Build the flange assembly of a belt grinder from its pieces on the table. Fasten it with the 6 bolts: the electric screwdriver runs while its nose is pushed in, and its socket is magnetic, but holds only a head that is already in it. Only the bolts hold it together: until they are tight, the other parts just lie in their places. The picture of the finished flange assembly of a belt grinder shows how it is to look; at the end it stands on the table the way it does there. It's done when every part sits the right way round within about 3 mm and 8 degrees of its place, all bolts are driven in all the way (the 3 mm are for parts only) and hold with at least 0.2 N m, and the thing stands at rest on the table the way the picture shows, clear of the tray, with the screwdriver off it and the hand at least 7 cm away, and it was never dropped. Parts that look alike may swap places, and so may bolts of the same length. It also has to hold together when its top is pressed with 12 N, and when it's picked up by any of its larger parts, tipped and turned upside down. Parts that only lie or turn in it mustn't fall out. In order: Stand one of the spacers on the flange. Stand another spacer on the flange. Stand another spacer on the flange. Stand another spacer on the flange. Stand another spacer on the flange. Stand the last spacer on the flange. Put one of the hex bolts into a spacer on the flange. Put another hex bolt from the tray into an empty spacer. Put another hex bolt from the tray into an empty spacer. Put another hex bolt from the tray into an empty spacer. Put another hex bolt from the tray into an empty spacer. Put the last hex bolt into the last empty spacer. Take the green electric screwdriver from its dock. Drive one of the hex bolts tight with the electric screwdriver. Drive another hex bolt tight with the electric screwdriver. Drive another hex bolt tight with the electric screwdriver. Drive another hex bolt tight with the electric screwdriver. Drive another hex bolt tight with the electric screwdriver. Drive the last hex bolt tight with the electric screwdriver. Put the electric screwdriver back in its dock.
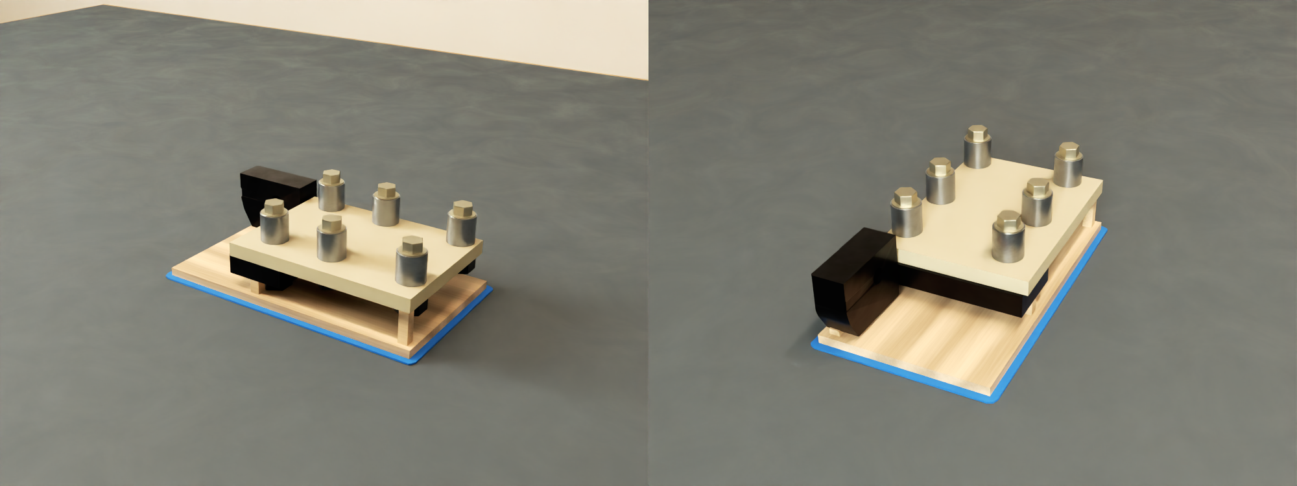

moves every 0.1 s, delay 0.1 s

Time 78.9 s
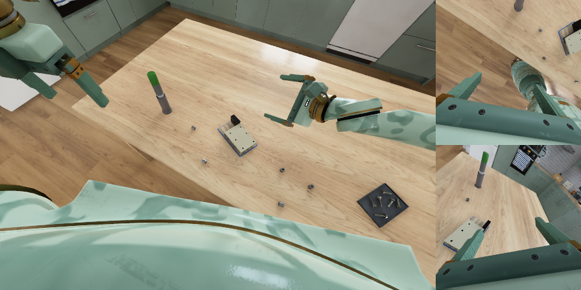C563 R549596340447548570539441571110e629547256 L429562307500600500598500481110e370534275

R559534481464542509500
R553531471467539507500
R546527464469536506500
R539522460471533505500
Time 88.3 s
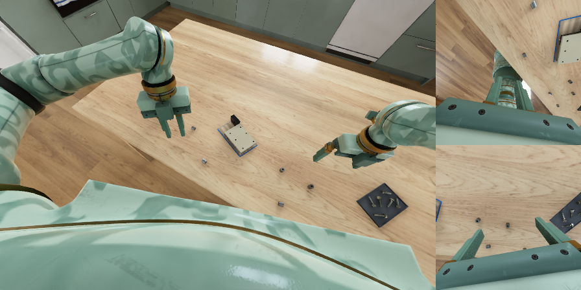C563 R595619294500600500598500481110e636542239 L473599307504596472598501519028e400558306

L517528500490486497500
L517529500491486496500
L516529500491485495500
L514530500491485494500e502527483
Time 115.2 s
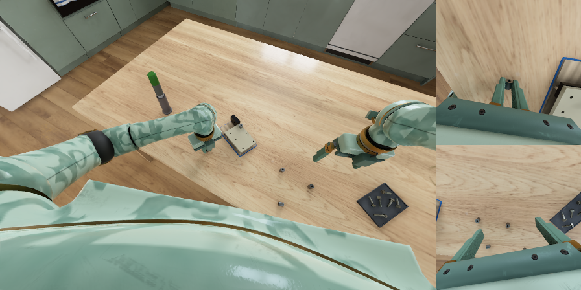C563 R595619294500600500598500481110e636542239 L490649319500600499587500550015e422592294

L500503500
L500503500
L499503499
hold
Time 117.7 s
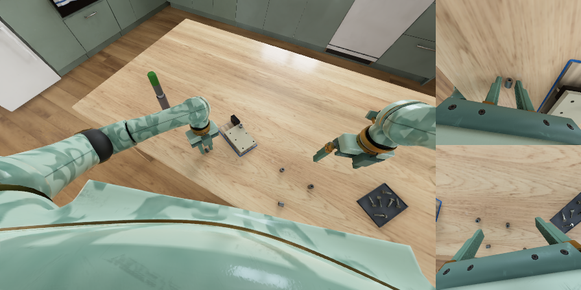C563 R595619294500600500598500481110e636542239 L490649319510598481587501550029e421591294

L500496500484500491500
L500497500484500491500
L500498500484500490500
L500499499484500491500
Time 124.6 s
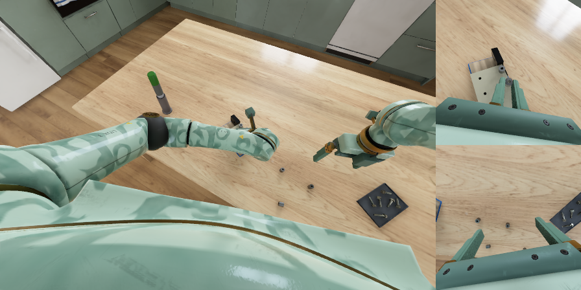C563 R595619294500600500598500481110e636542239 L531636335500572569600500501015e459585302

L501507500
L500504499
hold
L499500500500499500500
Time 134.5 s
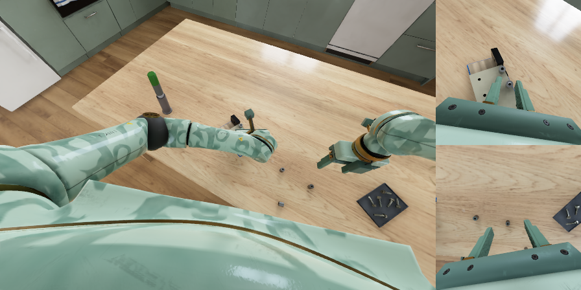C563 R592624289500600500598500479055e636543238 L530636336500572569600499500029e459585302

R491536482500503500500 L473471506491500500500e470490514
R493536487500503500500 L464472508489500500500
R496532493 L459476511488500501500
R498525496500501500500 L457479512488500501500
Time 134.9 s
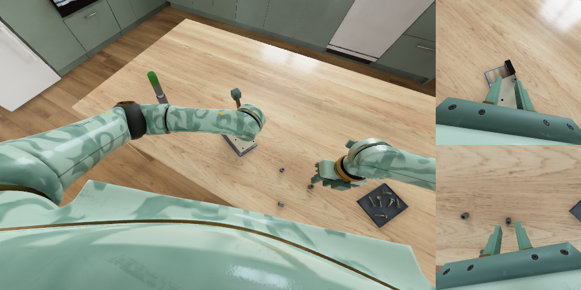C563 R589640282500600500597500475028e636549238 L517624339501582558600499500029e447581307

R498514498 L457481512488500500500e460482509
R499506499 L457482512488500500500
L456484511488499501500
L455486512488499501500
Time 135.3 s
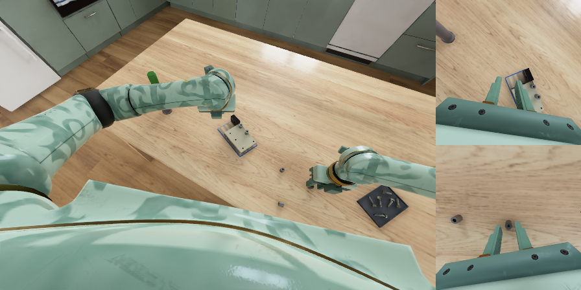C563 R588646281500600500597500474028e634553240 L498615344501591542600499500029e428574311

L454488513488500501500
L452488513488500500500
L453488512488500500500
L454489512488500500500
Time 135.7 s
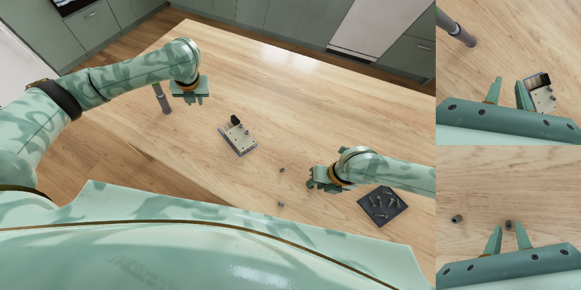C563 R588645281500600500597500474028e634553239 L478610350500597526600500500029e413566310

R500500499 L455493510488500500500
L456495509489500501500
L457495510489500501500
L464496509491499500500
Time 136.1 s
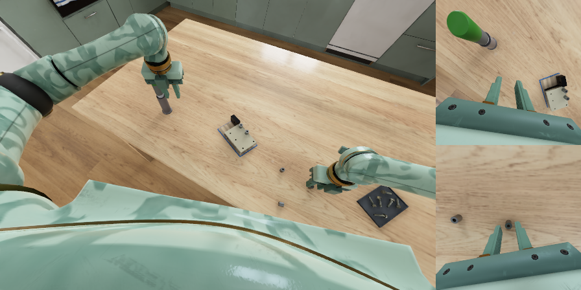C563 R588646281500600500597500474028e634553239 L458607354500600508600500499029e402560306

L476498506494499500500
L486498504497500501500
hold
hold
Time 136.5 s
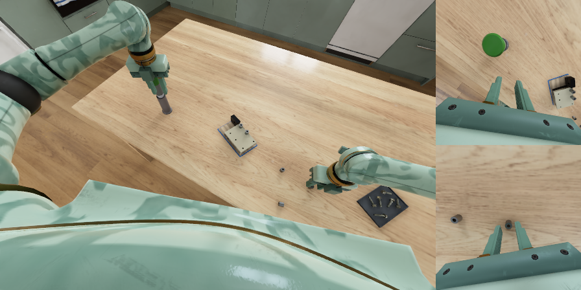C563 R588646281500600500597500474028e634553239 L449606357500600500600500500029e398557305

L500500499500500500500
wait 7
R500500500
R500503500
R500506499500501500500
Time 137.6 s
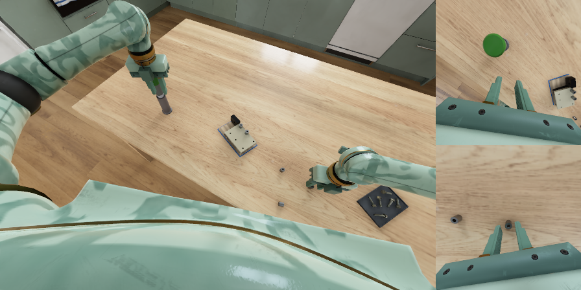C563 R588646281500600500597500474028e634553240 L449606357500600500600500500029e398557305

R500508498
R500509499
R500508500
R500506500
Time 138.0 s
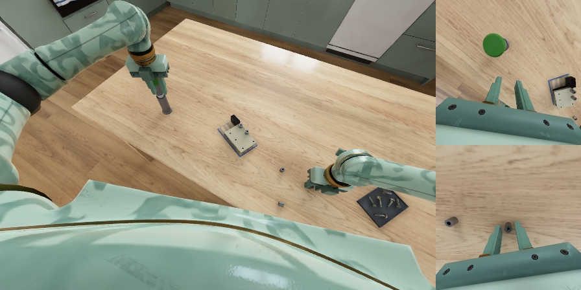C563 R588650281500600500596500474028e634555240 L449606357500600500600500500029e398557305

hold
hold
R500499499500500500472
hold
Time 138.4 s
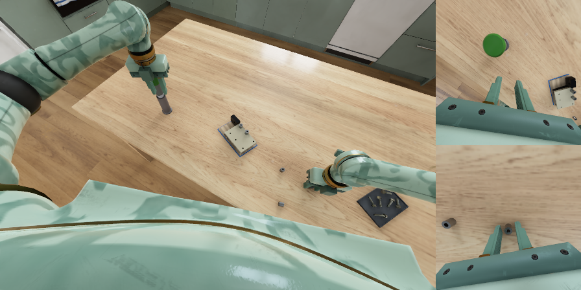C563 R588651281500600500596500474028e633555241 L449606357500600500600500500029e398557305

R500500500
hold
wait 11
R499498500
R499494500
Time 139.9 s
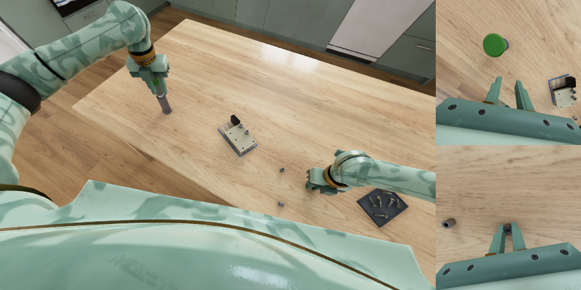C563 R588651281500600500596500474015e633555241 L449606357500600500600500500029e398557305

R497488503
R492481508
R484479515
R474482522
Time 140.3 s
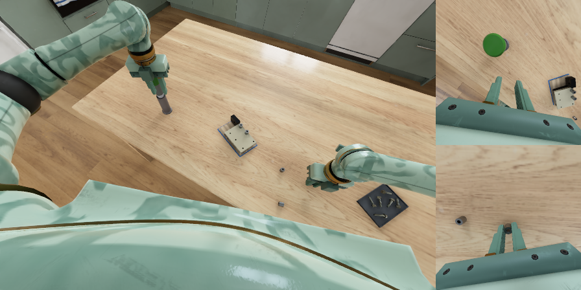C563 R586644284500600500596500473015e634554242 L449606357500600500600500500029e398557305

R468486527 L500500500
R467488529
R465490530e479501540
R464493531
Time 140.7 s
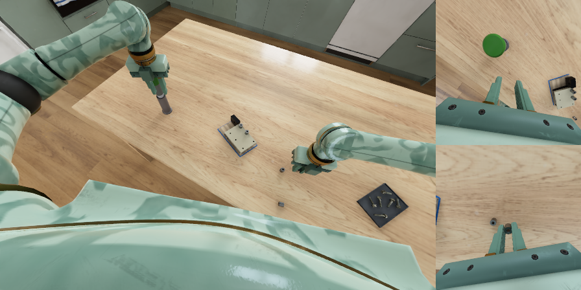C563 R572638295500600500596500474015e628555255 L449606357500600500600500500029e398557305

R464495531
R464496531
R465497531
R465496531
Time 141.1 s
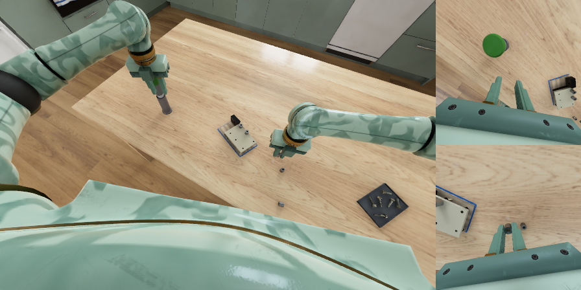C563 R556637309500600499596500473015e616556272 L449606357500600500600500500029e398557305

R466498530
R470502528
R476506523
R484509515
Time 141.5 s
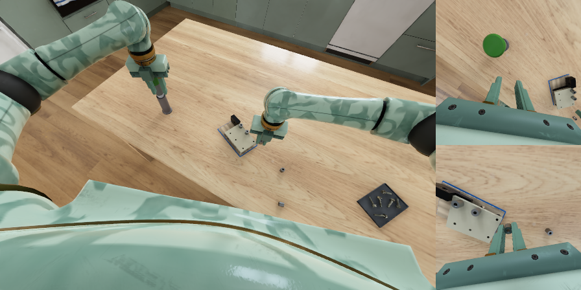C563 R542637322500600499596500473015e601558284 L449606357500600500600500500029e398557305

R491510508
R496508503
R499505500501500500500
hold
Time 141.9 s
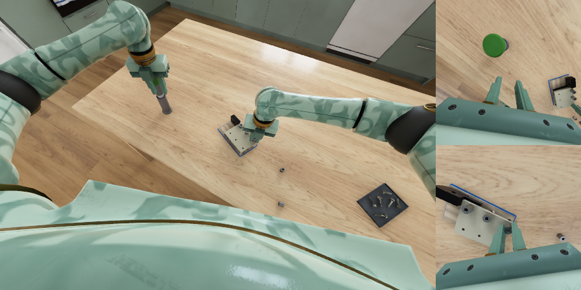C563 R538641326500600500596500473015e594561287 L449606357500600500600500500029e398557305

hold
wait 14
R500500500
R500502500
R500503499
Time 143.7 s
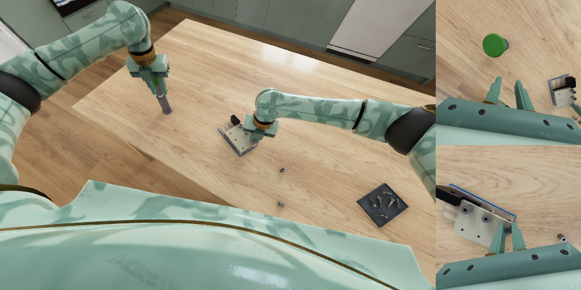C563 R538641326500600500596500473015e594561287 L449606357500600500600500500029e398557305

R500502499
R500501499
R500500499500500500514
R500500499500500500513
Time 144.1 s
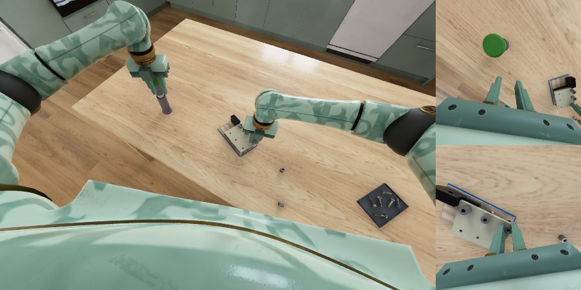C563 R538642326500600500596500474015e594562286 L449606357500600500600500500029e398557305

hold
hold
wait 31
R500497500
R500493500
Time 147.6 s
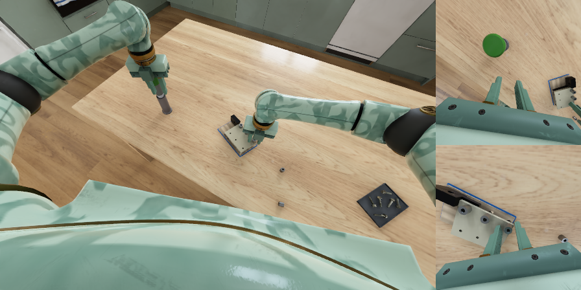C563 R538642325500600500596500474028e594562286 L449606357500600500600500500029e398557305

R501487498498497501500
R502482495497493501500
R503482490495489501500
R505485485493486501500
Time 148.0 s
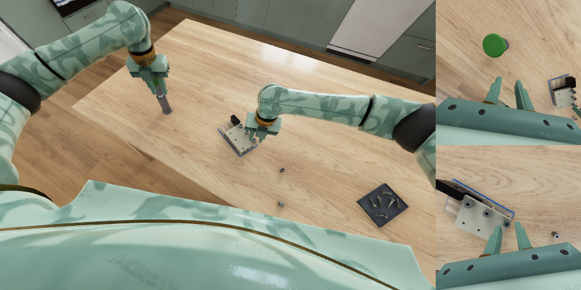C563 R539636324499600497598500481028e596559287 L449606357500600500600500500029e398557305

R506489481492485500500
R506492479492485500500
R506494478492484500500
R507495478491484499500
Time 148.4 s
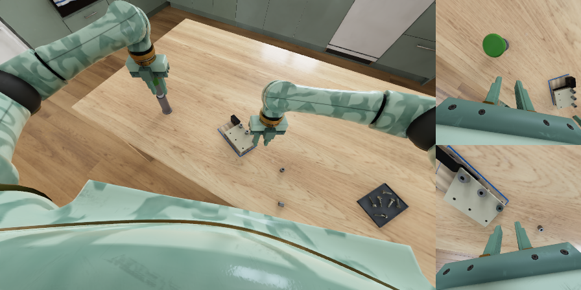C563 R541632316501599486600500504028e599556286 L449606357500600500600500500029e398557305

R507496477491484498500
R507496475492484498500
R508497475492484498500
R508498476492484497500
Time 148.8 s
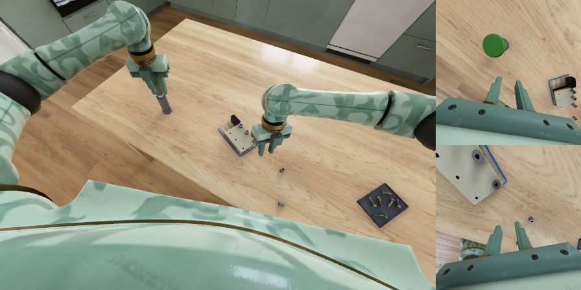C563 R545630305508596475596500528028e600555285 L449606357500600500600500500029e398557305

R507498476492485497500
R507498475493484496500
R508500476493484496500
R507501478493485495500
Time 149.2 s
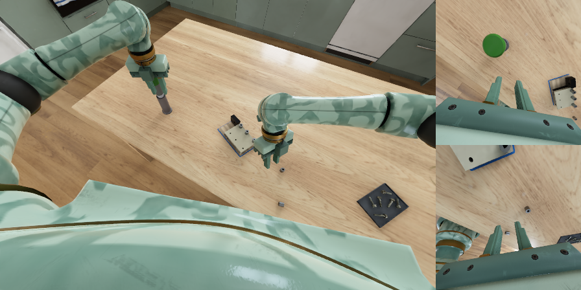C563 R548629295520593468586500551028e600553286 L449606357500600500600500500029e398557305

R507502477493484495500
R507502476494484495500
R508503476494484494500
R508504477494484494500
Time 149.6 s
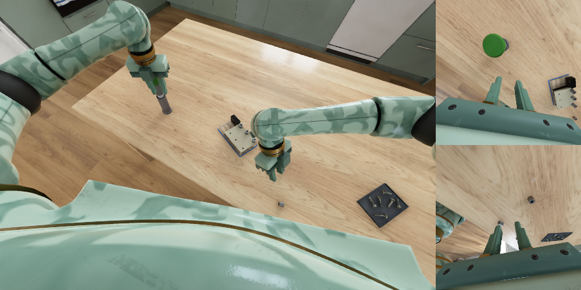C563 R551630284535587466571499570028e597554287 L449606357500600500600500500029e398557305

R507506477495484494500
R507507477496485493500
R507507477496485493500
R507509478496484493500e484512503
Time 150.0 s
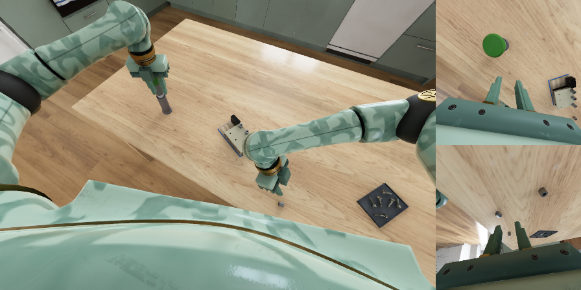C563 R555633274551581470552499585028e592555290 L449606357500600500600500500029e398557305

R506512480496484493500
R505514484497485493500
R504516488498487494500
R503516493499491496500
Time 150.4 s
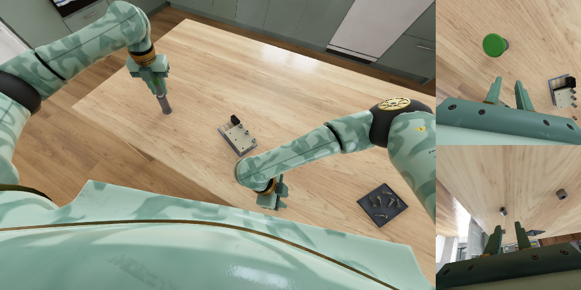C563 R558639267565573480530499595028e584561291 L449606357500600500600500500029e398557305

R501514497499494497500
R500509499
R500504500
hold
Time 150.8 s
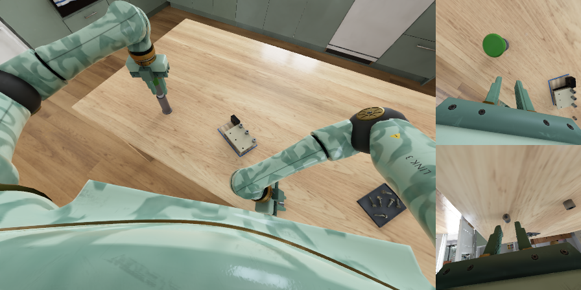C563 R558644265569570484523500597028e579566290 L449606357500600500600500500029e398557305

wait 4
R500500499
hold
hold
R500500500
R499502500
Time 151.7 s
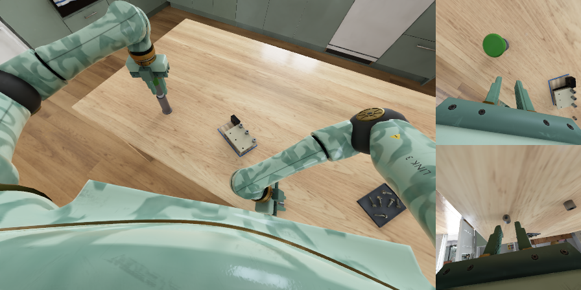C563 R558645265569570484523499597028e579567290 L449606357500600500600500500029e398557305

R499505499
R500508499
R500509499e503510494
R500508500
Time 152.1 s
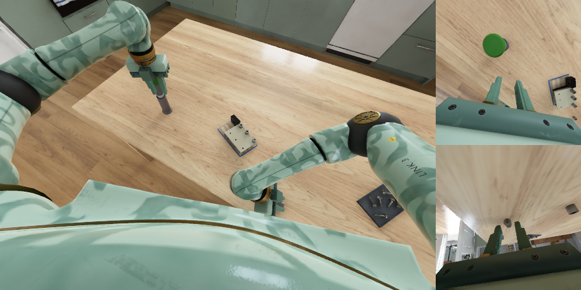C563 R558647265569570484523499597028e578568289 L449606357500600500600500500029e398557305

R500505500
R500502499
hold
hold
